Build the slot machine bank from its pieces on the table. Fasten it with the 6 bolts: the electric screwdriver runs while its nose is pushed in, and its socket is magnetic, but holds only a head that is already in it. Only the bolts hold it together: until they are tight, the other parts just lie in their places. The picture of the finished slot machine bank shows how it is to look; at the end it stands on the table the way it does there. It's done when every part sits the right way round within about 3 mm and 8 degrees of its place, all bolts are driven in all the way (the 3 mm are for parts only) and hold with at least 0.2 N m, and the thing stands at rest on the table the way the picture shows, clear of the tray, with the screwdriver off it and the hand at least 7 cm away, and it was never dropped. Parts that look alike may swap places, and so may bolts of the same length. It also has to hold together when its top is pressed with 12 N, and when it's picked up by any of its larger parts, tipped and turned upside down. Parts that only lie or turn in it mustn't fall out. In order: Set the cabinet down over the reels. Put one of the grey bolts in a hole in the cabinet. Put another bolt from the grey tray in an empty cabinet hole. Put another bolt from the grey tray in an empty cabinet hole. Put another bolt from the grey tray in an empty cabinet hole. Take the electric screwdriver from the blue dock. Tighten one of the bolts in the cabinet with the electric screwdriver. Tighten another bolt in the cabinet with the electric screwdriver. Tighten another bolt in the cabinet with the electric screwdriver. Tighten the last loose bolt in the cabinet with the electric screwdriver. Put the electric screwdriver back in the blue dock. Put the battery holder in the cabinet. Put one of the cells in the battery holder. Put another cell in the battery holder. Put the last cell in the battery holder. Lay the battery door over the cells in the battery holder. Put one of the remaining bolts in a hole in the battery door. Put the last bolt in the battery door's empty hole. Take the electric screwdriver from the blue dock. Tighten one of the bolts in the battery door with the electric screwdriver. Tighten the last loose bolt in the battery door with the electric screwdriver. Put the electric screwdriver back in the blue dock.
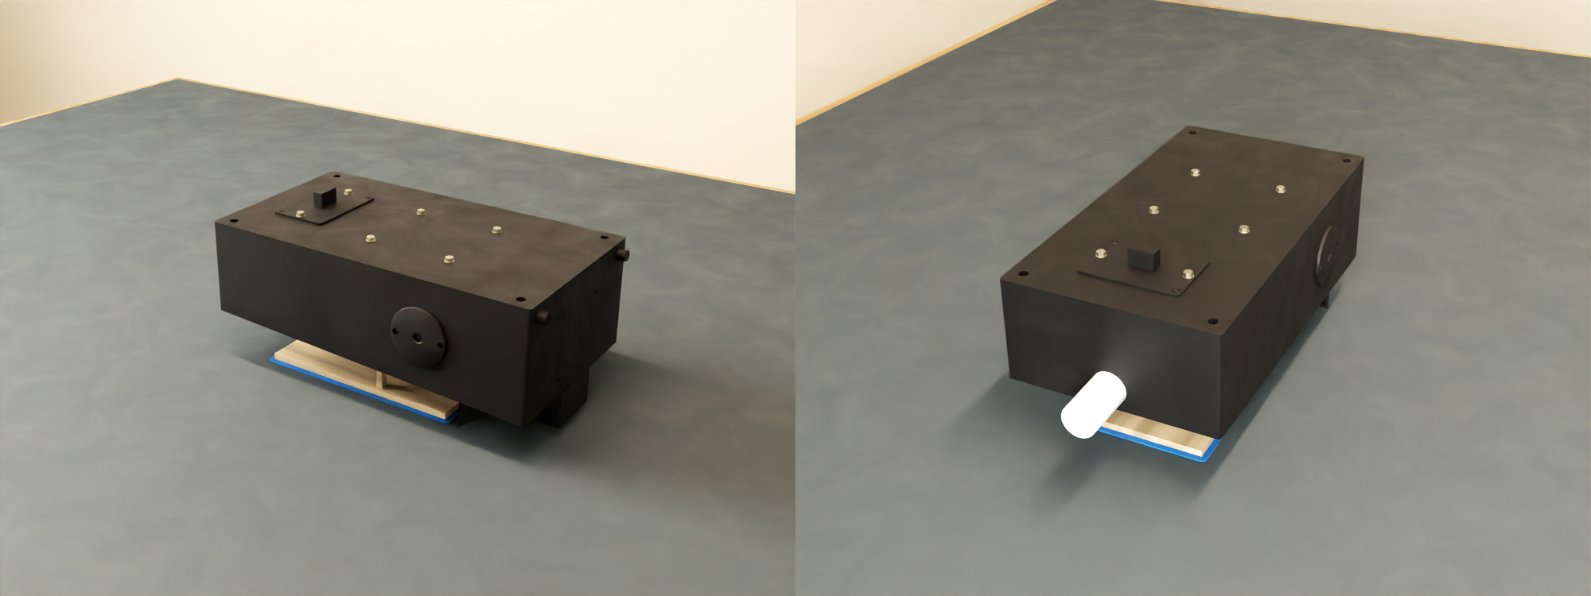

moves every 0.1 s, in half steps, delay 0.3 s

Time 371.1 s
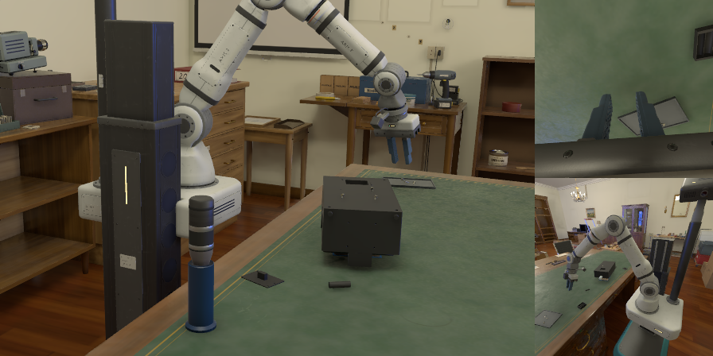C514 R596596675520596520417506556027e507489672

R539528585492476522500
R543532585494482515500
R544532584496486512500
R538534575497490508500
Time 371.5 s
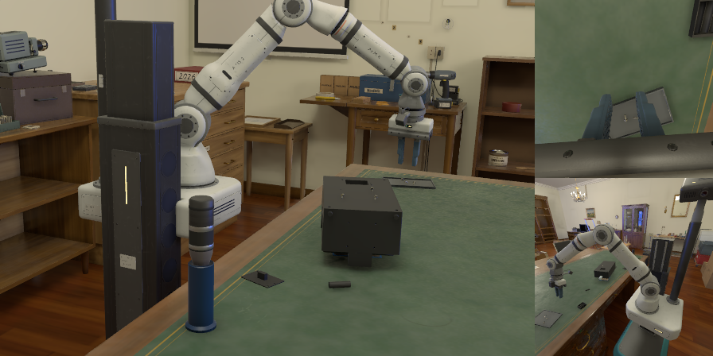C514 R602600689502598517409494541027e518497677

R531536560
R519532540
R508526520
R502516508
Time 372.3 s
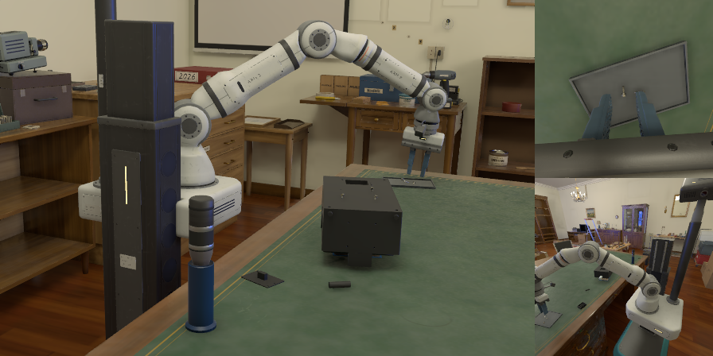C514 R614612710492599514406488533027e534517690

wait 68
R500500500500500500495
R501502503500498500500
R502506508502494501490
R504512512501490503500
R503514514499490502500
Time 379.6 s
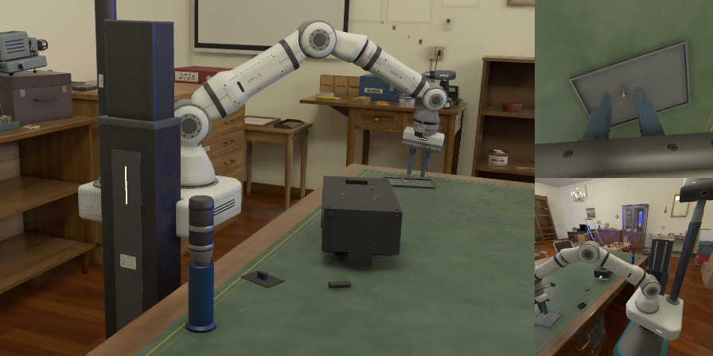C514 R614612710492599514406488533022e535517690

R504514512500492500500
R502512508501494498500
R501512506
R499512504500498500503
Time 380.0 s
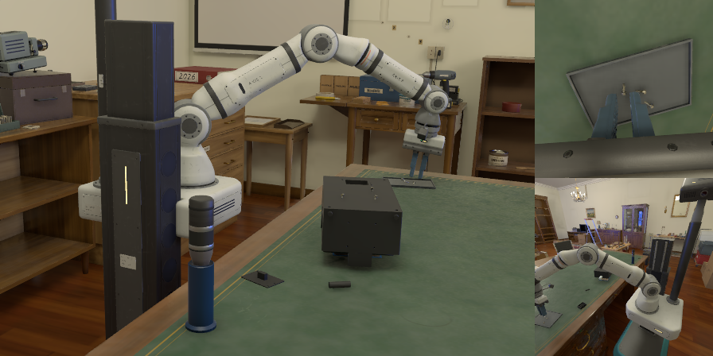C514 R614614712490599514405487527014e536520691

R499510502
R500506500
R497502501500500500496
R499502502500500500483
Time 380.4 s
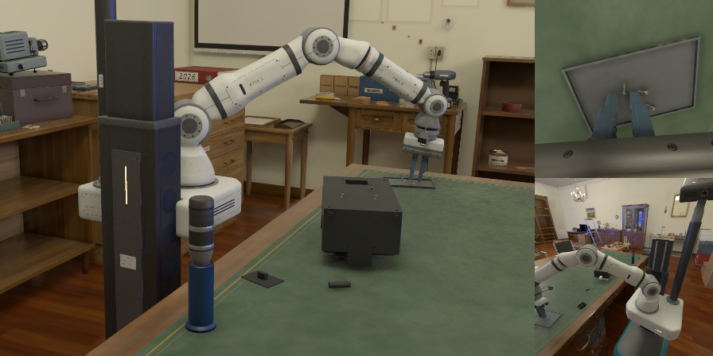C514 R615617714490599514404487524014e537521692

hold
hold
hold
hold
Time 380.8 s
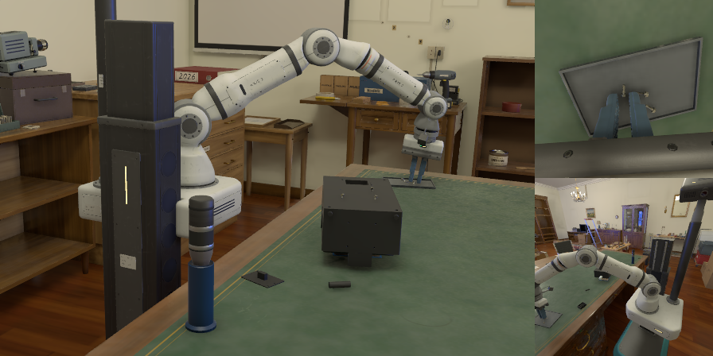C514 R614618714490599514404487524007e537522692

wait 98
R500496500
R498480499
R495458494
R487438477501504498500
R478430458503506495500
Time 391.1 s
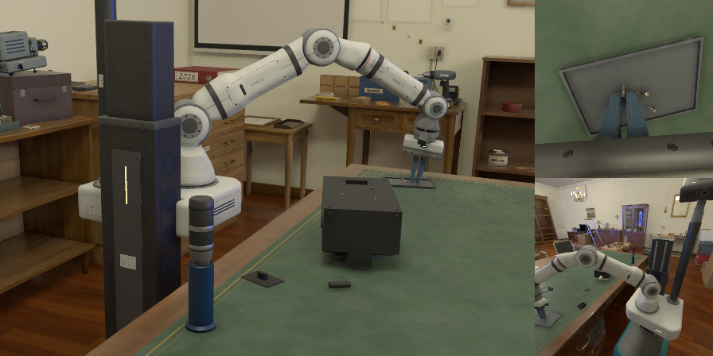C514 R614618714490599514404487524006e537522692

R465436437504510491500
R458450423507516486500
R458464420511522481500
R463470423510524478500
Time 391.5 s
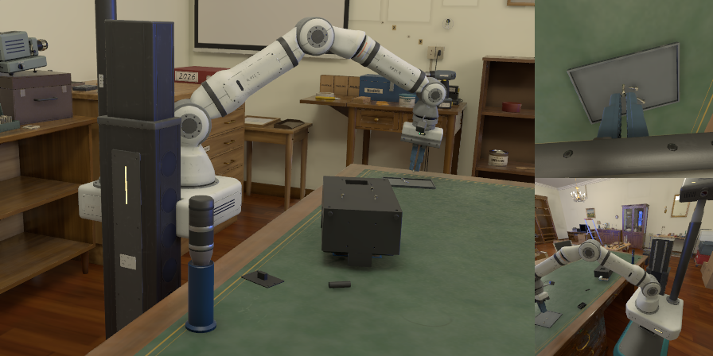C514 R611605708493599516404489527006e528508687

R467472429510526478500
R468474430511526476500
R468476430513526477500
R468480430513526477500
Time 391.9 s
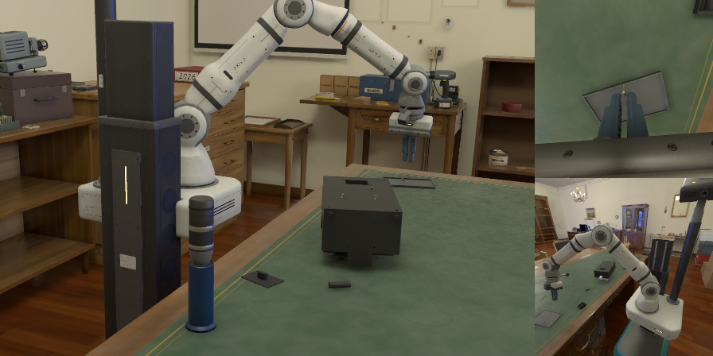C514 R603598693509597521408499540006e517496679

R468486427511526476500
R466488426511528476500
R464488425511528476500
R463490426510526478500
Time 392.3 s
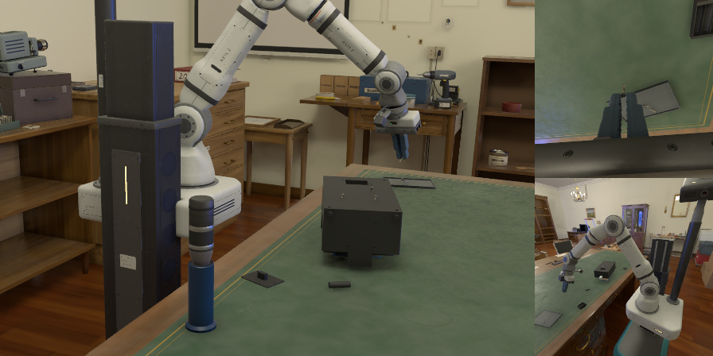C514 R595593679530592526419510557006e502486672

R463488431510524478500
R467486436510524478500
R468486434510524478500
R467488431513526477500
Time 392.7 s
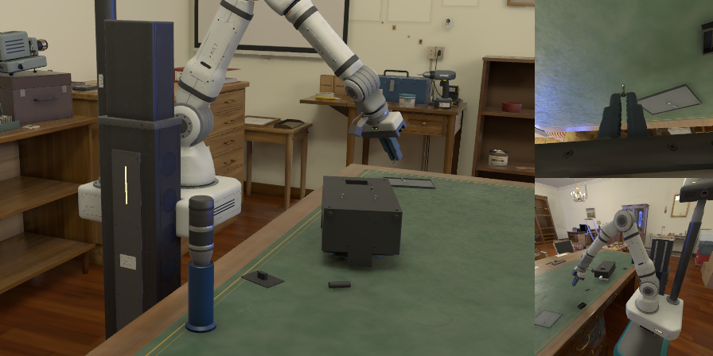C514 R587591663551582525434518573006e491481667

R467486431513526477500
R467484429511526476500
R468484422511526476500
R469488418513528475500
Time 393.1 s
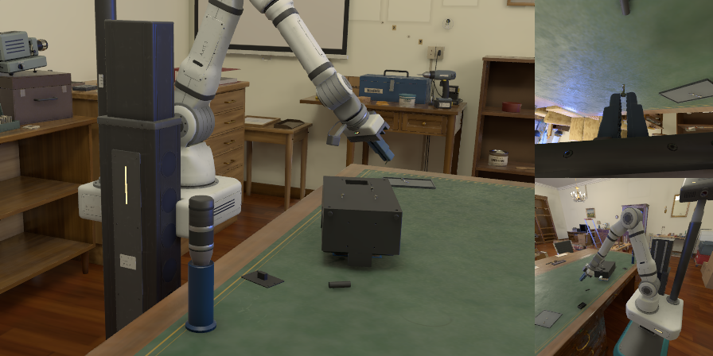C514 R579588649568571520452521585006e483478663

R468488420511528476500
R464486422511528476500
R461484422511526476500
R460484421513526475500
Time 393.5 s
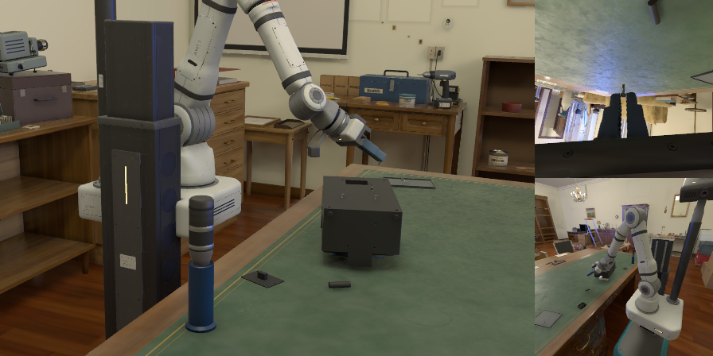C514 R572585633582556511474520594006e478478659

R460482424513526475500
R460484424511528476500
R460486417511526476500
R457490410512524479500
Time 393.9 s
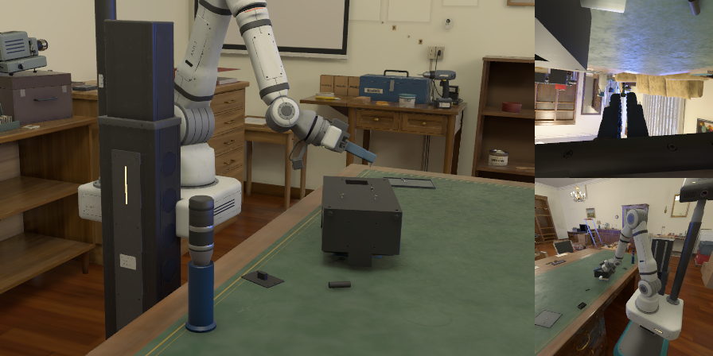C514 R563582616592539498496515599006e476479652

R453496407510520482500
R450502410507516486500
R456508419504510491500
R463512433502506497500
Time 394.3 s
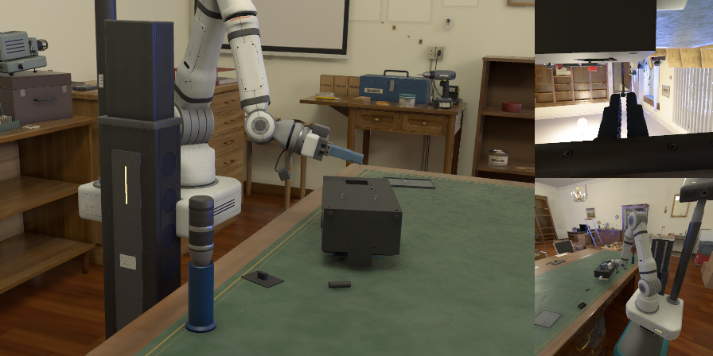C514 R554579598596524483517505598006e475481643

R475516459
R486518478500502500500
R494512491
hold
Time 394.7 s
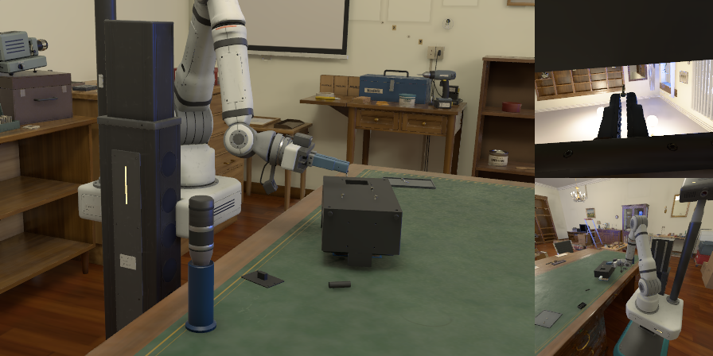C514 R544580582595518476525500597006e472485632

hold
hold
hold
hold
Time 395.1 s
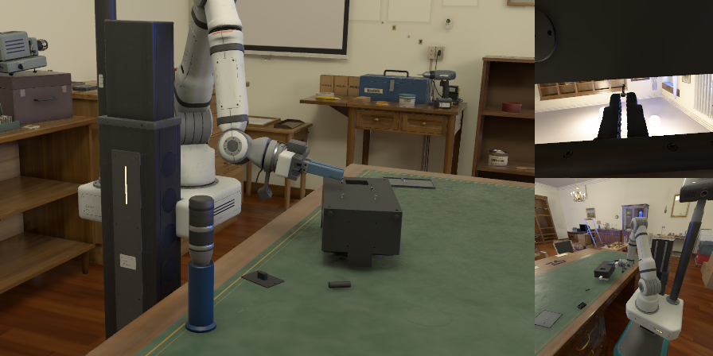C514 R541583579595518475526500597006e471487629

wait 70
R500502500
R498506499
R496508499
R496508499
R498510499
R501508498
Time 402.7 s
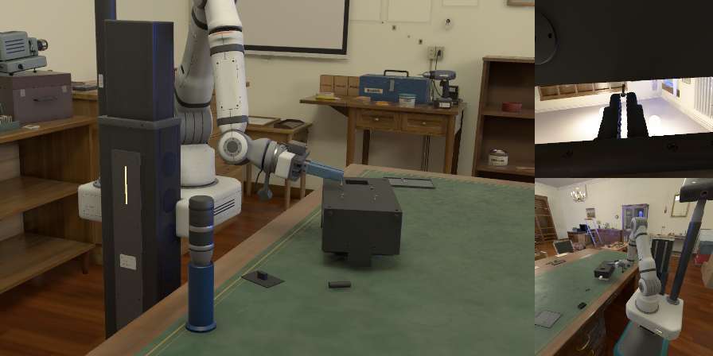C514 R541583579595518475526500597006e471488628

R503506499
R503502499
R503502499
hold
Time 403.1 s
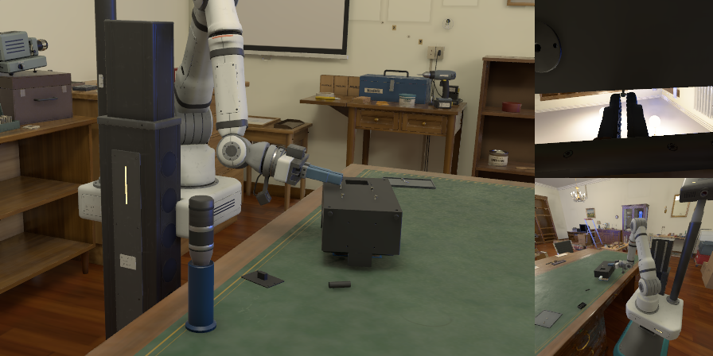C514 R541585578595518475526500597006e472489626

R501500503
hold
R502500504
R503500499
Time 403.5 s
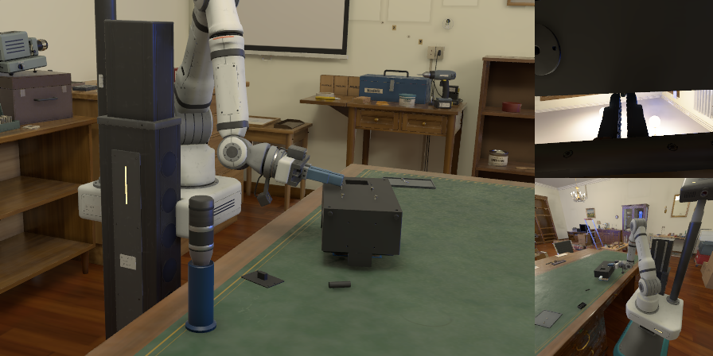C514 R541586578595518475526500597006e472489626

hold
R501500496
R498500496
R497502498
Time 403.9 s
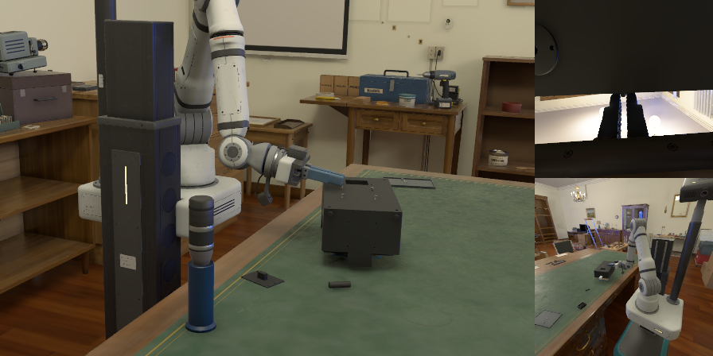C514 R542586579595518475525500597006e473489626

R497502501
R499502502
R502500504
R503498502
